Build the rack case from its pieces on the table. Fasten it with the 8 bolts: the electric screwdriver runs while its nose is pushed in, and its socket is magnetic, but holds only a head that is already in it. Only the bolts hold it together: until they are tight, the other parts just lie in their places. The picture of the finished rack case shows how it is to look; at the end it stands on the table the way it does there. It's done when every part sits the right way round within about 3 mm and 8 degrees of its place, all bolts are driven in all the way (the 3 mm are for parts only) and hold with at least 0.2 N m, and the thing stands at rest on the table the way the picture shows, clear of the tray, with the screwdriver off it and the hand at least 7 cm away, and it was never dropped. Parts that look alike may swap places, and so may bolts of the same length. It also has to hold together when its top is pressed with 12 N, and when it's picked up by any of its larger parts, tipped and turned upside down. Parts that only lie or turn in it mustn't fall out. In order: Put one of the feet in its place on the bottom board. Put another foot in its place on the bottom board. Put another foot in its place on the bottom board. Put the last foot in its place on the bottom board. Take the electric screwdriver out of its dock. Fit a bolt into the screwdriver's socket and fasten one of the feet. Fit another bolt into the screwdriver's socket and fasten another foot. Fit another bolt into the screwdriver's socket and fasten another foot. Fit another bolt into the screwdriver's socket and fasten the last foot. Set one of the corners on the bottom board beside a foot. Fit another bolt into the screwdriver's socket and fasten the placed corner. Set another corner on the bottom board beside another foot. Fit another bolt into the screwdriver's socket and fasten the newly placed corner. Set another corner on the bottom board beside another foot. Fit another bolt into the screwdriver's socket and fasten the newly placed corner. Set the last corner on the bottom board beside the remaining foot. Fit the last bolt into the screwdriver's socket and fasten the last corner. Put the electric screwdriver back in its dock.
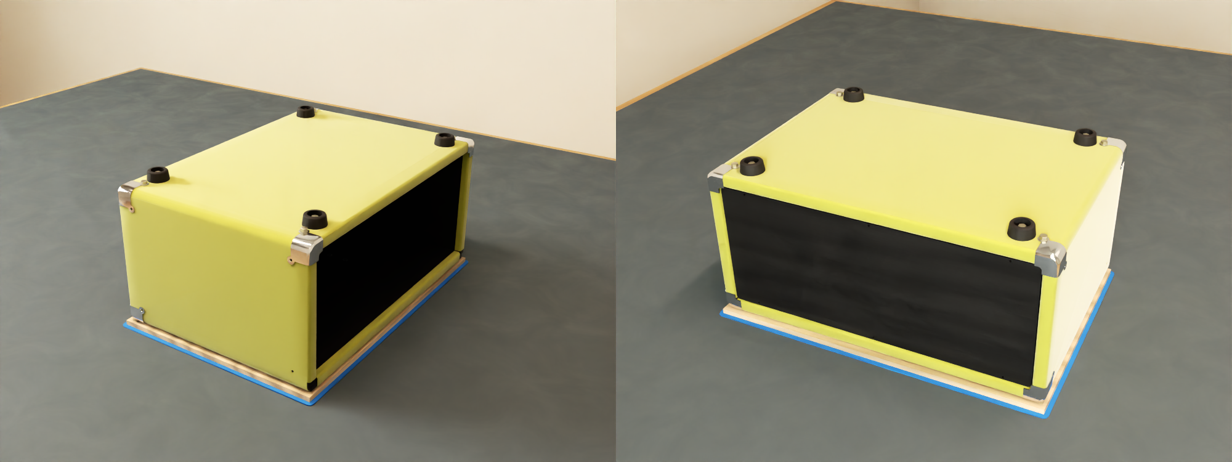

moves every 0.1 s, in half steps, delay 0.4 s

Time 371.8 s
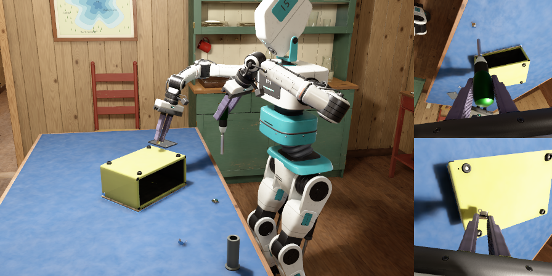C520 R448664698472594478418465454018e496600779 L512622636460584537432501426038e602595578

R482514543488558472500
R483520536489558470500
R485524526491554474500
R486526517492548477500e498510490
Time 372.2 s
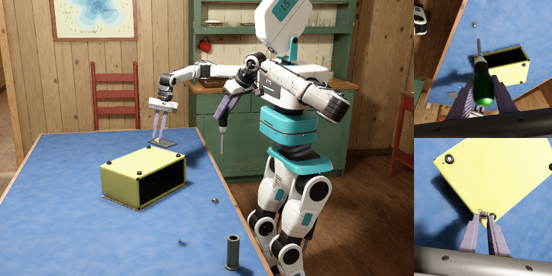C520 R445666710482595475402481498018e497603786 L512622636460584537432501426038e602594578

R489522509495538483500
R492516501497526488500
R495512498499516492500
hold
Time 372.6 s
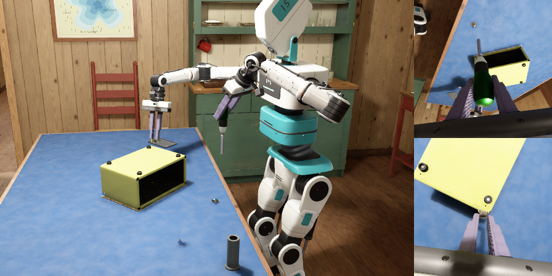C520 R441671717492596473409503541018e497606785 L512622636460584537432501426038e602594578

hold
hold
hold
hold
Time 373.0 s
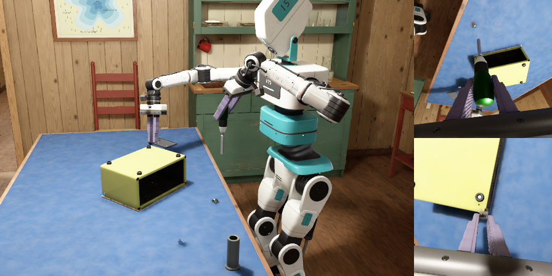C520 R439674717496596472418512556018e497607782 L512622636460584537432501426038e602594578

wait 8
R502502499
R501504497
R501506493498502501500
R500508489498504501500
R500508489498504501500
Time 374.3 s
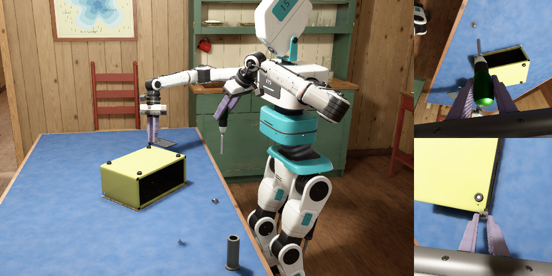C520 R440674717495596472418512556018e497607783 L512622636460584537432501426038e602594578

R500508491498504501500
R502508495
R501506497
R499504498
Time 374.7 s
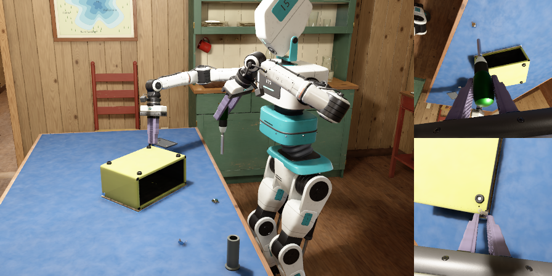C520 R440676715494596472419512557018e496608782 L512622636460584537432501426038e602594578

R499502498
hold
hold
hold
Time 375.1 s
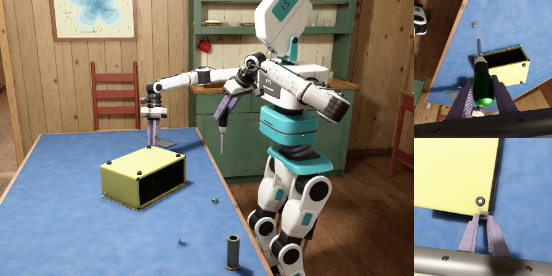C520 R440677714494596471420512558018e497609782 L512622636460584537432501426038e602594578

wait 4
R502500499500500500514
hold
R502500499500500500510
R500500500
hold
hold
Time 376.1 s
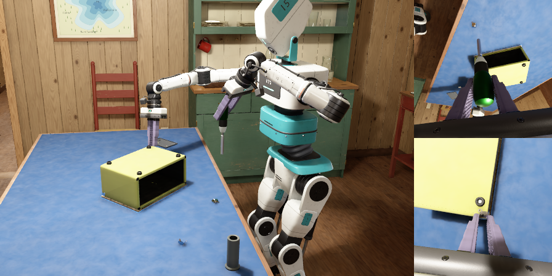C520 R440677714494596471420512558028e497609782 L512622636460584537432501426038e602594578

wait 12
R501496502500498500500
R502494504503492501500
R503492507509480505500
R505494511514466507500
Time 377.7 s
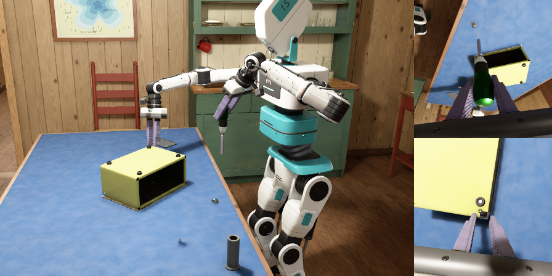C520 R440677714494596471420512558028e497609782 L512622636460584537432501426038e602594578

R505496515518452507500
R505496515521444508500
R506498515522442506500e495482469
R506500515521444504500
